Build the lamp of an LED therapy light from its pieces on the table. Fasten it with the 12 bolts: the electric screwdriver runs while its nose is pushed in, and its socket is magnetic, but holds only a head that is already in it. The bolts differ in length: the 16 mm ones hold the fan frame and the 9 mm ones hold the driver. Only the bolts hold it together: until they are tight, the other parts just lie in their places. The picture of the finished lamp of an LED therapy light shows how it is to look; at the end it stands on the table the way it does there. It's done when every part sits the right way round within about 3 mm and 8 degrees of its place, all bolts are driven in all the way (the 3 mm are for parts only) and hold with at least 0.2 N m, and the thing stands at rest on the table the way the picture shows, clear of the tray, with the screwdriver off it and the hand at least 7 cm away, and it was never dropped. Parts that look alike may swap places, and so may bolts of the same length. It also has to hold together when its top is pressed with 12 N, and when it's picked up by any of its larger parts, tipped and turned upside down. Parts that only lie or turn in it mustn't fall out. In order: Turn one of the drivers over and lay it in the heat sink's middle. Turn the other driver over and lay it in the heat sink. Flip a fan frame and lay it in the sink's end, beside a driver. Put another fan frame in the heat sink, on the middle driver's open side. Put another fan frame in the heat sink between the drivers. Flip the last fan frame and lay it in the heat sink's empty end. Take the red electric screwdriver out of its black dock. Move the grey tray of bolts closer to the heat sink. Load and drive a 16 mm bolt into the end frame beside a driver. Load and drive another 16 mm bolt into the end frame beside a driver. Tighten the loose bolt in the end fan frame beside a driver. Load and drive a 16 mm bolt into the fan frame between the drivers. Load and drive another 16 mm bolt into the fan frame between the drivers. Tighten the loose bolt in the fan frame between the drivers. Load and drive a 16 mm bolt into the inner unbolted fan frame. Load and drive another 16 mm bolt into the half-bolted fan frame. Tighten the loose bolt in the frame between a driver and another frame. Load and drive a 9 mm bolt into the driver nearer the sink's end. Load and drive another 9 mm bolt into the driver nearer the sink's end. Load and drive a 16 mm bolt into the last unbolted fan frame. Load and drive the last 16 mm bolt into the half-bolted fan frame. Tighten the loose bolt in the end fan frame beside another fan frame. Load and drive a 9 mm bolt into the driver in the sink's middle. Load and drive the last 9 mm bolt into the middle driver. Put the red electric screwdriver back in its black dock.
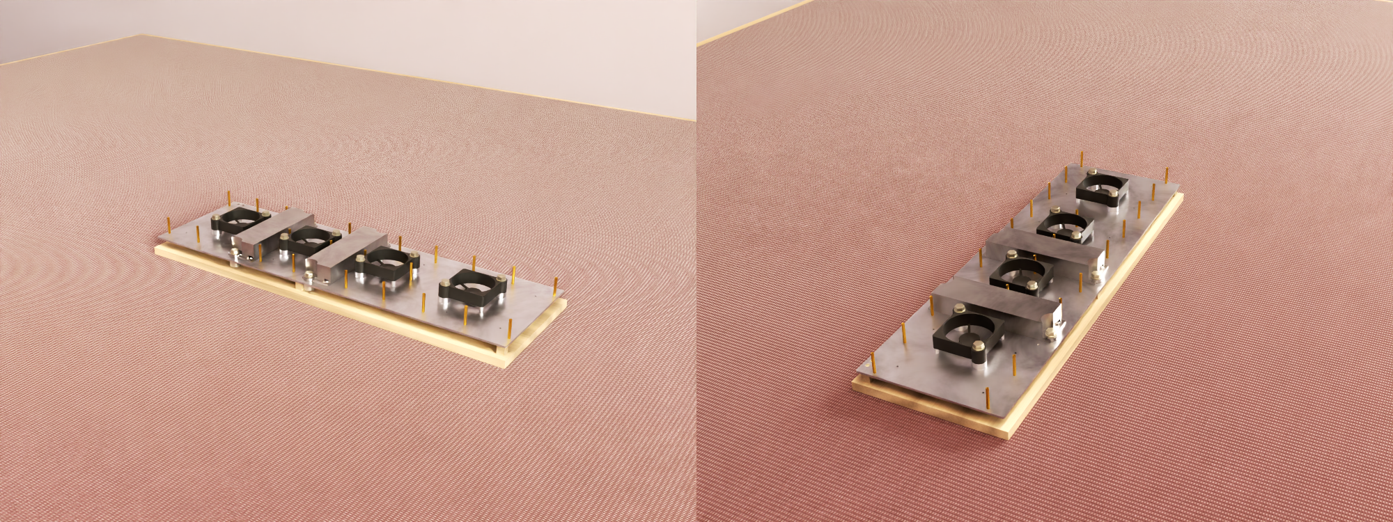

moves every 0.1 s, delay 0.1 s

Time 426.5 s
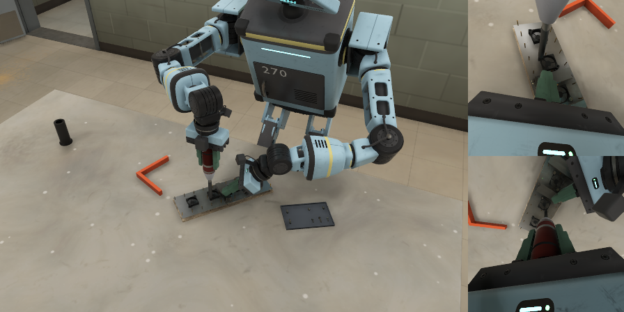C540 R480689466499600500591500459036e447644535 L490722470426567504507501600000e607679477

R500492500
R500492499
R500493500
R500496500
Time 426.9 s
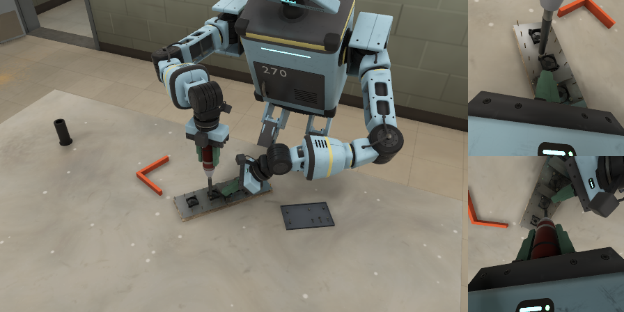C540 R480686466499600500591500459036e447643535 L490722470426567504507501600000e607679477

hold
hold
hold
R500499500
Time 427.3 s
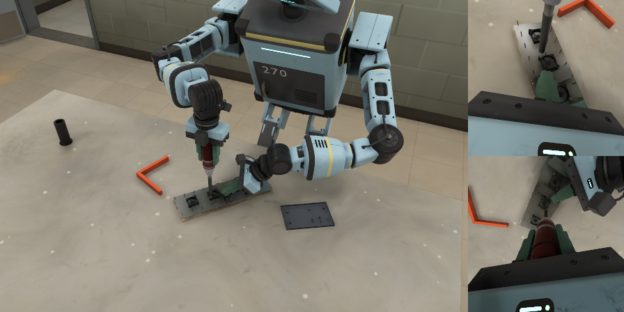C540 R480685466499600500591500459036e447643535 L490722470426567504507501600000e607679477

hold
hold
hold
hold
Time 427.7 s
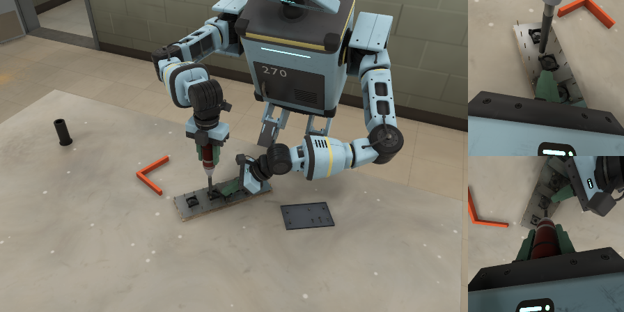C540 R480685466499600500591500459036e447643535 L490722470426567504507501600000e607679477

hold
hold
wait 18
R500494500 L502496500
R501488500 L506487500499501498514
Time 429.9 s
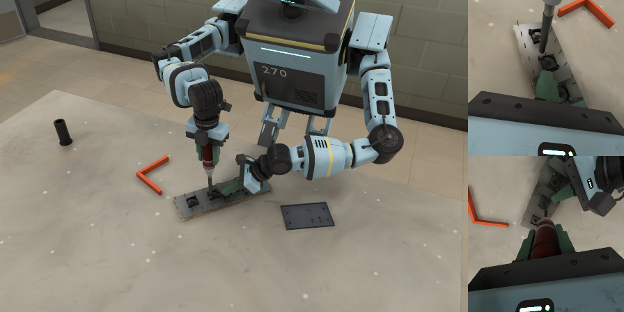C540 R480685466499600500591500459036e447643535 L490721470426568504507501600000e608679476

R508485506499501497500 L516483496494505495510
R517487514497502495500 L530490491489511491500
R524490521496503492500 L541497488485516487500
R530492526497503490500e484505513 L548502486483520484500
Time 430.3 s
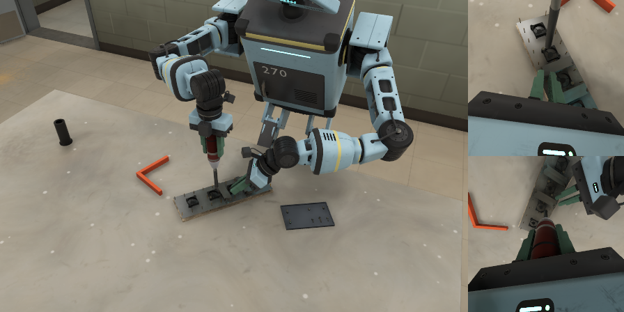C540 R487680471506600496590492457036e443642537 L502717466436576503522514597010e614671473

R531493528497503490500 L552503485483523483500
R532494529497504490500 L553502484484525482500
R531494528497504489500 L554501483485525482500
R531493527497504489500 L555501482487526482500
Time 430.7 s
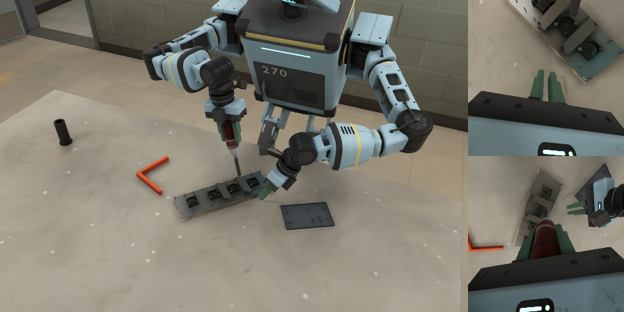C540 R500677483521597490585477453036e438646543 L525717459458591502558526577010e624661471

R531492527497504489500 L556501482489527482500
R532492528497503489500 L556502483491527482500e517481500
R530492527497503490500 L555502484493527482500
R529493525497503490500 L552501485495527482500
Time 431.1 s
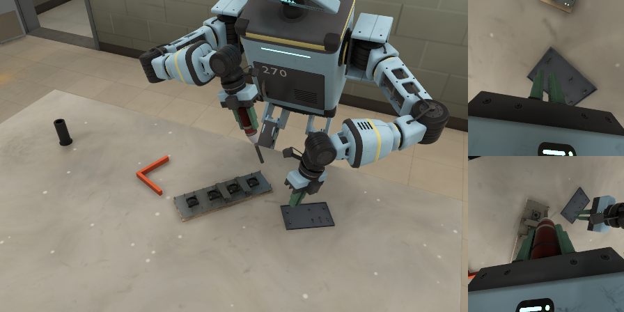C540 R514674495535592483578461450036e435650546 L549718452483599500589515544010e632654472

R525494521498502491500 L544506487497523485500
R519496517499502493500 L533512490498517488500
R514496512499502495500 L519514494499510493500
R509496508499501497500 L507512497
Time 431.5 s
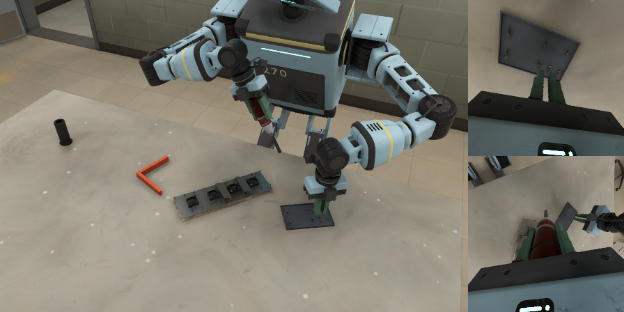C540 R523672502544587479571452449036e434653547 L563722447500600499598500518010e635652472

R505497504499500498500 L502508498
R502499501 L500505499
hold
L500502501
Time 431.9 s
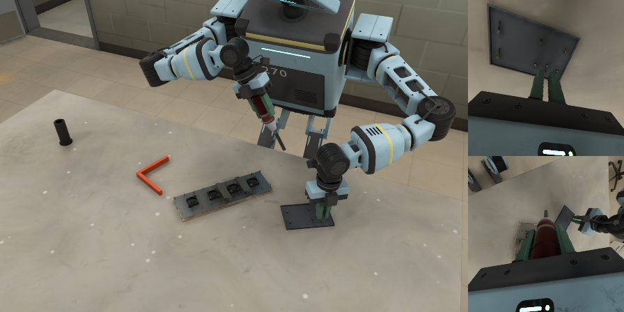C540 R524672503545586478570450449036e435653547 L564724447501600499598500518010e635654472

hold
hold
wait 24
L500502499500501500500
L500504499
